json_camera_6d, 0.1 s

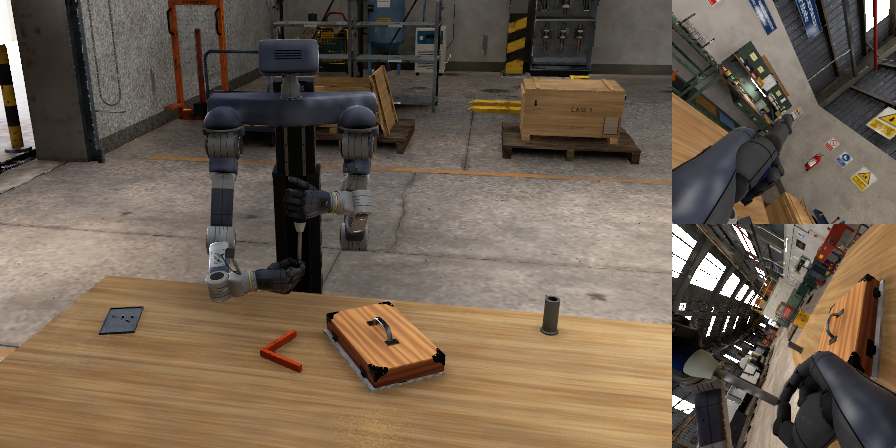R -96 105 1921, 70 -42 57, 70 30 -65, 0, tips 17 39 105, 19 51 108, 7 45 63, -10 43 56, -22 42 51. L -153 -87 1864, -97 -19 16, 20 -20 96, 0, tips 64 -96 80, 22 -38 74, 5 -36 74, -11 -34 73, -29 -46 76. Base. Camera 946, -1 -93 -35
{"right": {"position": [-0.096, 0.105, 1.921], "rotation": [-0.105, -0.857, -0.504, 0.701, 0.295, -0.649], "gripper": 0.000, "thumb": [0.017, 0.039, 0.105], "index": [0.019, 0.051, 0.108], "middle": [0.007, 0.045, 0.063], "ring": [-0.010, 0.043, 0.056], "little": [-0.022, 0.042, 0.051]}, "left": {"position": [-0.153, -0.087, 1.864], "rotation": [0.148, -0.961, -0.232, 0.202, -0.201, 0.959], "gripper": 0.000, "thumb": [0.064, -0.096, 0.080], "index": [0.022, -0.038, 0.074], "middle": [0.005, -0.036, 0.074], "ring": [-0.011, -0.034, 0.073], "little": [-0.029, -0.046, 0.076]}, "base": [0.000, 0.000, 0.000]}

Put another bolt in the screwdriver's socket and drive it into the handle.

{"right": {"position": [-0.096, 0.105, 1.921], "rotation": [-0.106, -0.859, -0.501, 0.701, 0.293, -0.651], "gripper": 0.000, "thumb": [0.019, 0.043, 0.103], "index": [0.020, 0.047, 0.106], "middle": [0.007, 0.045, 0.063], "ring": [-0.010, 0.044, 0.056], "little": [-0.021, 0.041, 0.052]}, "left": {"position": [-0.153, -0.087, 1.864], "rotation": [0.145, -0.962, -0.230, 0.203, -0.198, 0.959], "gripper": 0.000, "thumb": [0.064, -0.096, 0.080], "index": [0.022, -0.039, 0.069], "middle": [0.005, -0.039, 0.067], "ring": [-0.011, -0.037, 0.066], "little": [-0.029, -0.045, 0.074]}, "base": [0.000, 0.000, 0.000]}
